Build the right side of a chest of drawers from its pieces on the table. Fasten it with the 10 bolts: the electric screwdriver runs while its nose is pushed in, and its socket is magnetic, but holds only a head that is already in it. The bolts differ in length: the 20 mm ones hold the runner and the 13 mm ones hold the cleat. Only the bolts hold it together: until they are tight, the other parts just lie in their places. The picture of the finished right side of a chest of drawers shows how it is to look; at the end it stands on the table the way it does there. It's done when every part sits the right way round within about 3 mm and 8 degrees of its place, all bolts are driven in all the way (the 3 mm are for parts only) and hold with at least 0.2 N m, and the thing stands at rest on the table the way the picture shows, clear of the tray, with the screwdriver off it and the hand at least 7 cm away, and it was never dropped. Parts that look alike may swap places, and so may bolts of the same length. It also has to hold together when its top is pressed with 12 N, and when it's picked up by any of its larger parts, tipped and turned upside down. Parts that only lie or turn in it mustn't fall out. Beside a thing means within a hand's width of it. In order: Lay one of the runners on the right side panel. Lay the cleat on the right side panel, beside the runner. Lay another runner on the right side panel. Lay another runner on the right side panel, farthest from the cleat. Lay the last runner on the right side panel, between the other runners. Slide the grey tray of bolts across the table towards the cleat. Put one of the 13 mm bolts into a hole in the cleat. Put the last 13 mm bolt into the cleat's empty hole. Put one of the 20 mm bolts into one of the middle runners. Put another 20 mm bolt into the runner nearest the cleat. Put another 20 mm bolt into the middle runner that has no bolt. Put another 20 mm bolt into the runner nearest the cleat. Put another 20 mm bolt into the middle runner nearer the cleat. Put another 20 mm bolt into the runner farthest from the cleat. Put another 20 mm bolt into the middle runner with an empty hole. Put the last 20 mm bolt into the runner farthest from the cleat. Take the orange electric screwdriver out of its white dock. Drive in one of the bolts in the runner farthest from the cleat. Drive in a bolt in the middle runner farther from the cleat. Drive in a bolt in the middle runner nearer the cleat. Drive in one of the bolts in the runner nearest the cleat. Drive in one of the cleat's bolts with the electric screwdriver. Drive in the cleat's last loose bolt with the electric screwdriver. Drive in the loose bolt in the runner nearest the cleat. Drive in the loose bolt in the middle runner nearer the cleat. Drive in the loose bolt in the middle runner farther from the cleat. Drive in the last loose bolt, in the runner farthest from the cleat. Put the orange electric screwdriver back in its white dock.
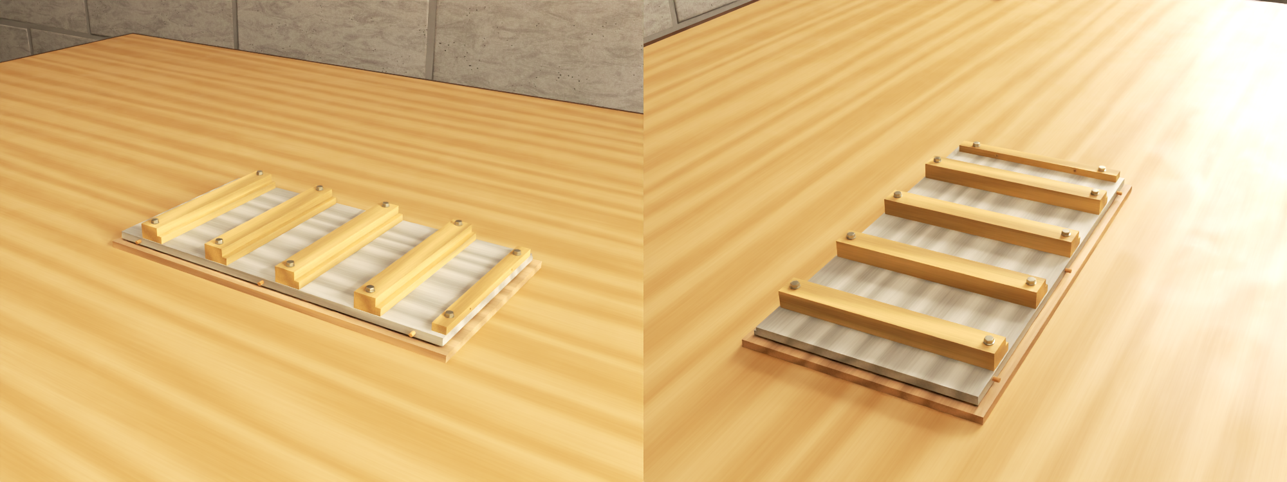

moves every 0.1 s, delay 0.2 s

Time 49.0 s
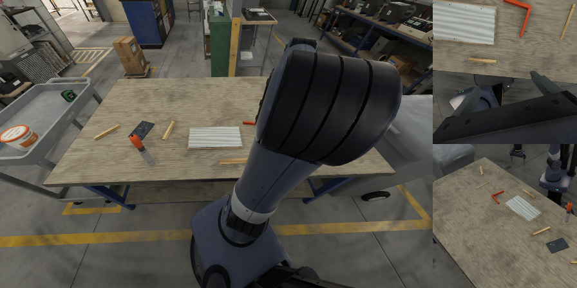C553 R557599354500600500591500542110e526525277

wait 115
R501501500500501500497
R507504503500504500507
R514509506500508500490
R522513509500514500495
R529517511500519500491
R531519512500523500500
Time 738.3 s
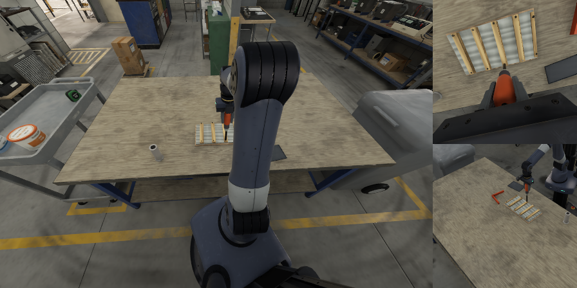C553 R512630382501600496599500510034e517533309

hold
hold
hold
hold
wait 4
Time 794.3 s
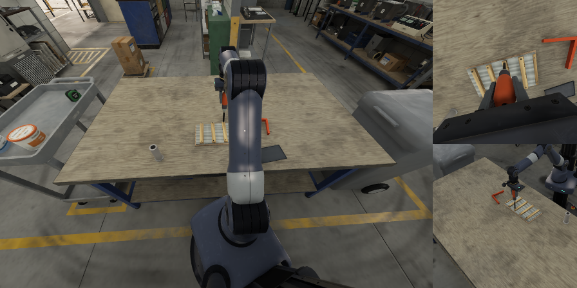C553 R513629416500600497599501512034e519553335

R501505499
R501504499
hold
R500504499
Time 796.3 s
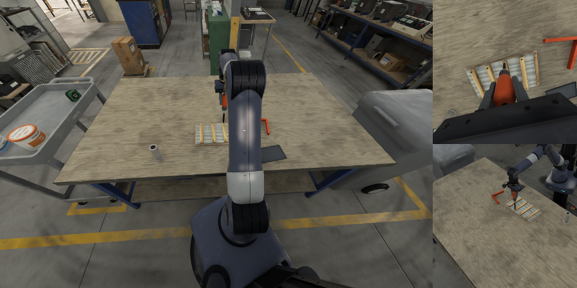C553 R512631416499600497599501512034e519553336

hold
R500504499
hold
hold
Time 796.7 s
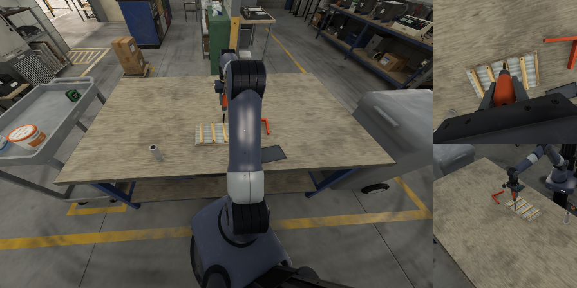C553 R513631416499600497599501512034e519553336

R501504500
hold
hold
hold
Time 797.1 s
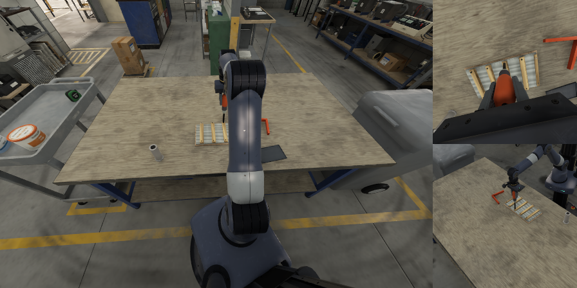C553 R512631416499600497599501512034e519553336

hold
hold
R500504499
hold
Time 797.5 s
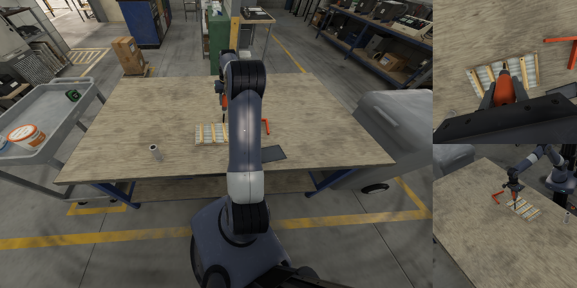C553 R513631416499600497599501512034e519553336

hold
hold
R501504500
hold
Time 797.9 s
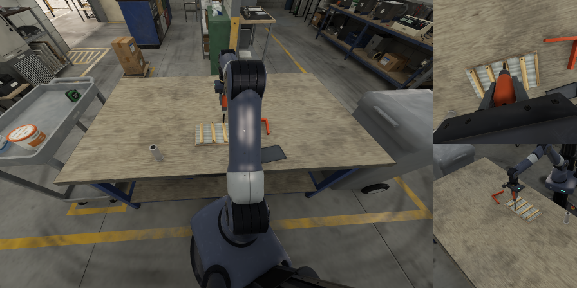C553 R512632416500600497599501512034e519553336

hold
hold
R500504499
hold
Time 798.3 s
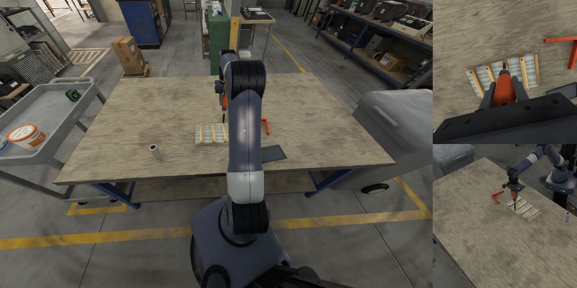C553 R513632416499600497599501512034e519553336

hold
hold
R501504499
hold
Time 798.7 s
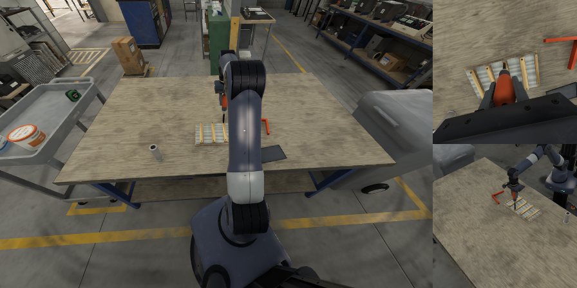C553 R512632416500600497599501512034e519553336

hold
hold
R500504500
hold
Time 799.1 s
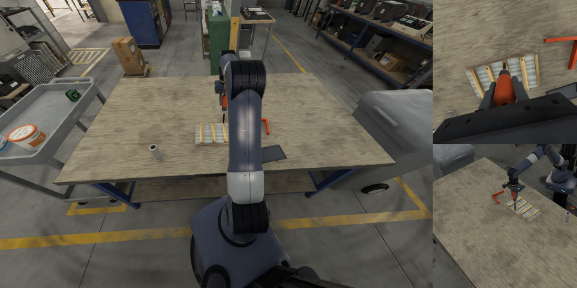C553 R512632416499600497599501512034e519553336

hold
R501504499
hold
hold
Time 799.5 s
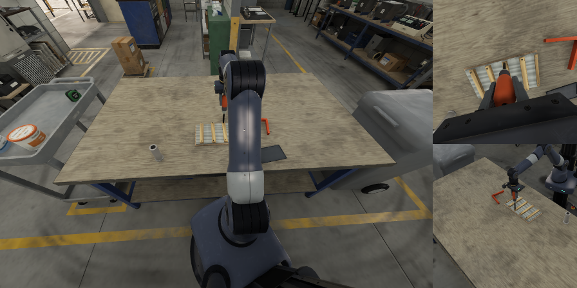C553 R512632416500600497599501512034e519554336

hold
hold
hold
hold
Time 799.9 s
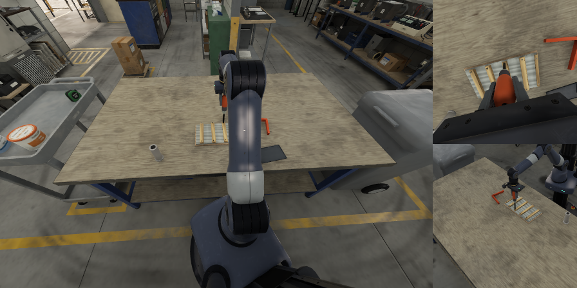C553 R512632416499600497599501512034e519553336

hold
hold
hold
hold
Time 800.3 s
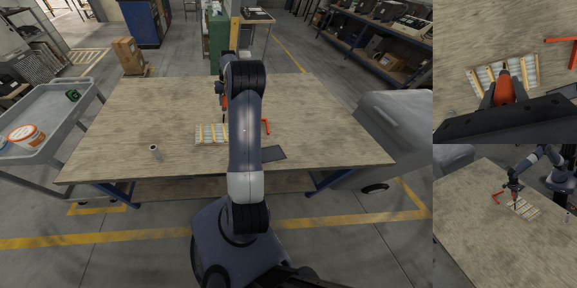C553 R512632416499600497599501512034e519553336

hold
hold
hold
hold
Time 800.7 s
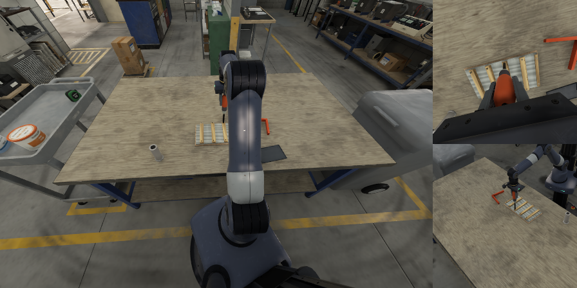C553 R512632416499600497599501512034e519553336

hold
hold
hold
hold
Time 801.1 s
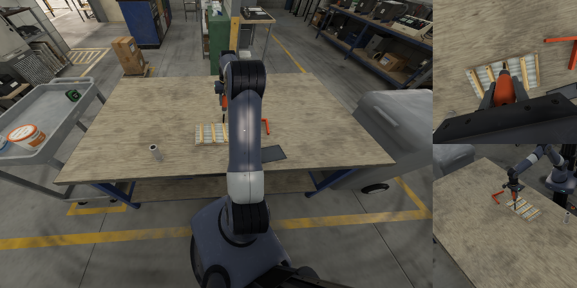C553 R512632416499600497599501512034e519553336

hold
hold
hold
hold
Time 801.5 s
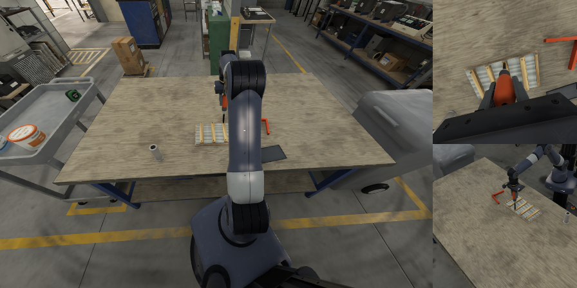C553 R512632416499600497599501512034e519553336

hold
hold
hold
hold
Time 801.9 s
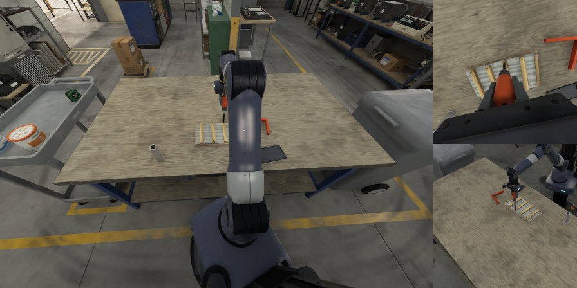C553 R512632416499600497599501512034e519553336

hold
hold
hold
hold
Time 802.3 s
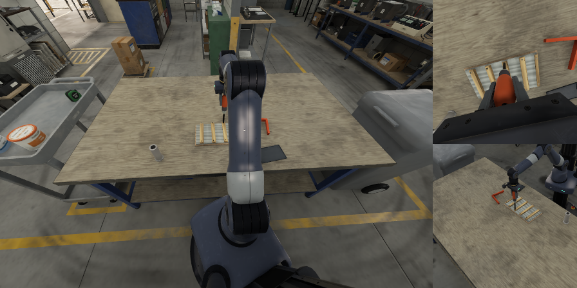C553 R512632416499600497599501512034e519553336

hold
hold
hold
hold
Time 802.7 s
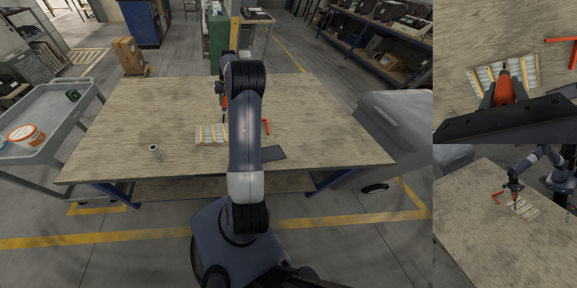C553 R512632416499600497599501512034e519553336

hold
hold
hold
hold
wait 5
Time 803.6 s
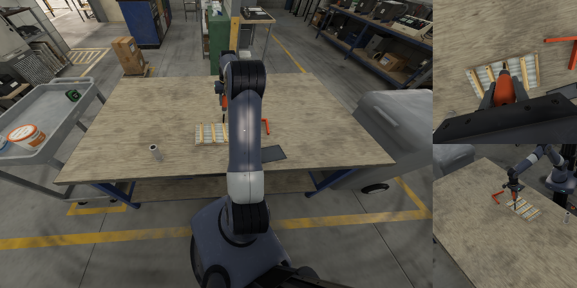C553 R512632416499600497599501512034e519553336

hold
hold
hold
hold
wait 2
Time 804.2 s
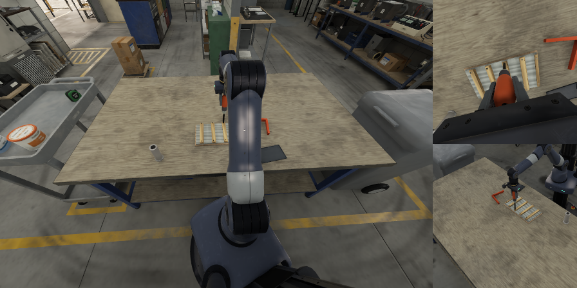C553 R512632416499600497599501512034e519553336

hold
hold
hold
hold
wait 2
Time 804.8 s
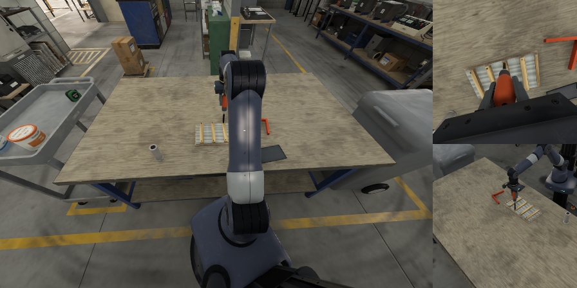C553 R512632416499600497599501512034e519553336

hold
R498503499500500497500
R493502499500500494500
R486501499500500489500
R480502498501500485500
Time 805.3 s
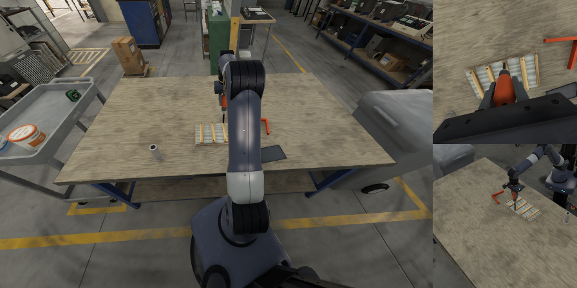C553 R510630416502600497599499510034e515551336

R477505497501500482500
R477506497501500482500
R478507497501500484500
R481507498501500485500
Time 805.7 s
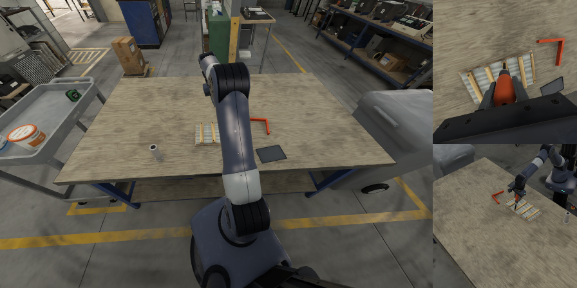C553 R503633416526597498596475512034e510555337

R486507498501500489500
R492504499501500494500
R497501499500500498500
R498498500
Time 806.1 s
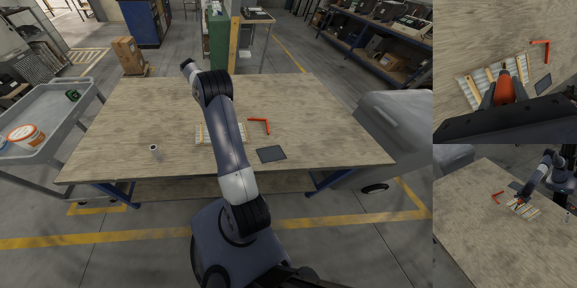C553 R496635415545589500589455511034e500560338

R497494500
R494488499
R494484499500500504500
R496484500500500512500
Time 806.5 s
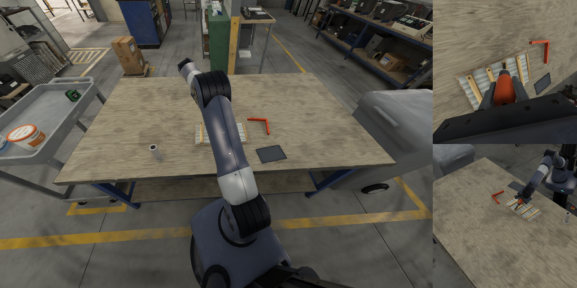C553 R494634415546589500588455511034e498562339

R502486501499500517500
R505488501499500520500
R506492501499500519500
R505494501499500517500
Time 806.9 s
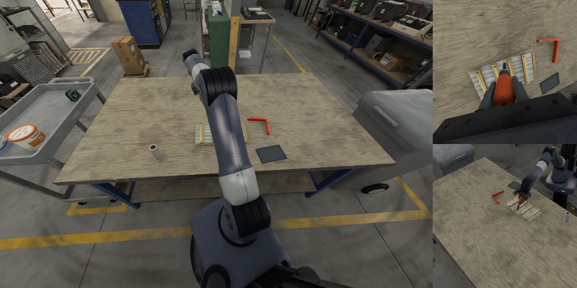C553 R493628415528596499595472512034e502558337

R502497501499500513500
R501498501500500510500
R500499500500500506500
R500498499500500503500
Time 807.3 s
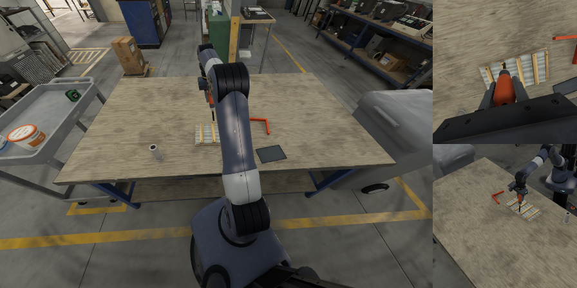C553 R494626416505600497599495512034e509555336

hold
hold
hold
hold
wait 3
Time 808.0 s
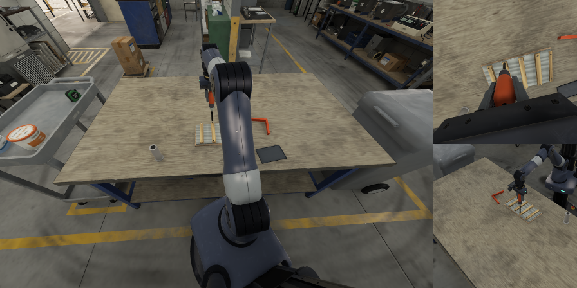C553 R494626416501600497599499512034e511555336

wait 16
R500500498
R501502496
R501503494
R501504495
R500504497
R500504499
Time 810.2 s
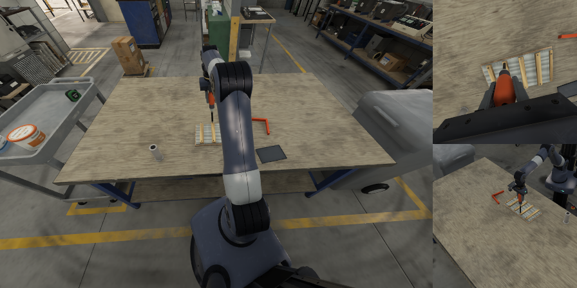C553 R494628415501600497599499512034e511554335

R500504499
R501505499
hold
hold
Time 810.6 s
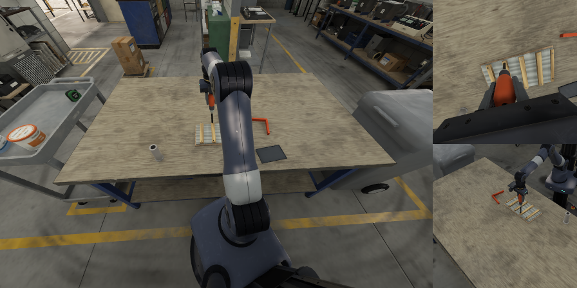C553 R494629415501600497599499512034e511554335

R500504500
hold
hold
hold
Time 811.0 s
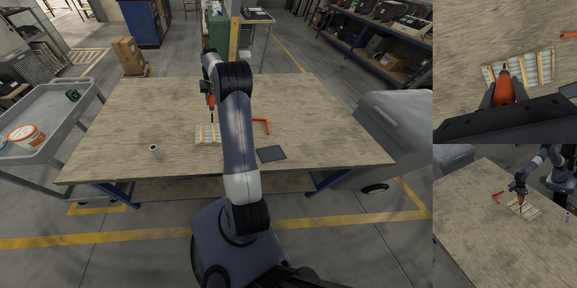C553 R494630415501600497599499512034e511554335

R501504499
hold
hold
hold
